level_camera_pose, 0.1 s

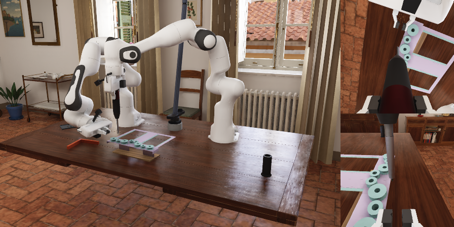R -351 536 1577, 86 22 -46, -47 0 -88, 11. L -284 333 1554, 0 100 -1, 20 1 98, 37. Camera 669, 0 27 96, 100 1 0
R412634644586522454453500412011 L429583639500600499520501598037

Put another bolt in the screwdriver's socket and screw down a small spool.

R404635655587522455454500411011 L428588645500600500541500591027
